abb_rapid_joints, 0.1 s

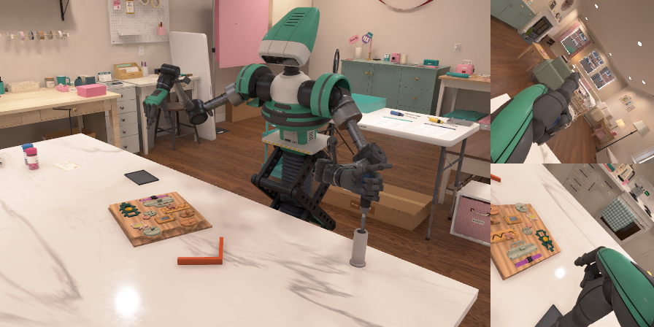R joints 52 44 -12 108 52 -99 14, 543 -287 275, 0 0 -100, 98 19 0, 71, tips 15 -12 123, 16 104 124, 6 44 74, -10 41 65, -21 39 60. L joints 24 47 -5 89 137 80 -9, 541 646 273, 76 65 6, 65 -76 -1, 0, tips 64 -96 80, 22 -38 73, 5 -38 74, -11 -31 67, -28 -41 72. Torso joints 226. Base. Camera 1556 1109 713, -70 -63 -34, -68 74 2
T_ROB_R: MoveAbsJ [52.1,44.5,-12.0,108.2,52.3,-99.1,14.0], vmax, fine, tool0;
T_ROB_R: g_MoveTo 70.9;
T_ROB_R: Set_thumb [15.5,-12.1,123.0];
T_ROB_R: Set_index [15.5,104.0,124.3];
T_ROB_R: Set_middle [6.5,43.5,74.4];
T_ROB_R: Set_ring [-9.6,40.7,65.5];
T_ROB_R: Set_little [-21.3,39.4,59.5];
T_ROB_L: MoveAbsJ [24.4,47.4,-5.2,88.9,136.7,80.0,-9.2], vmax, fine, tool0;
T_ROB_L: g_MoveTo 0.0;
T_ROB_L: Set_thumb [63.9,-95.7,79.6];
T_ROB_L: Set_index [21.5,-38.0,73.3];
T_ROB_L: Set_middle [4.7,-37.7,74.0];
T_ROB_L: Set_ring [-10.9,-30.7,67.3];
T_ROB_L: Set_little [-28.1,-40.7,72.2];
Set_torso [226.0];
Set_base [0.0,0.0,0.0];

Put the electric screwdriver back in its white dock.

T_ROB_R: MoveAbsJ [52.0,44.5,-11.9,108.2,52.3,-99.1,13.9], vmax, fine, tool0;
T_ROB_R: g_MoveTo 71.1;
T_ROB_R: Set_thumb [15.5,-12.3,123.4];
T_ROB_R: Set_index [15.1,105.6,123.6];
T_ROB_R: Set_middle [6.5,43.5,74.5];
T_ROB_R: Set_ring [-9.6,40.7,65.3];
T_ROB_R: Set_little [-21.1,39.0,59.2];
T_ROB_L: MoveAbsJ [23.4,46.0,-5.8,86.7,134.9,79.1,-6.5], vmax, fine, tool0;
T_ROB_L: Set_thumb [63.5,-96.3,79.2];
T_ROB_L: Set_index [21.5,-39.2,67.6];
T_ROB_L: Set_middle [4.7,-39.1,68.4];
T_ROB_L: Set_ring [-10.9,-32.0,62.7];
T_ROB_L: Set_little [-28.1,-41.0,70.4];
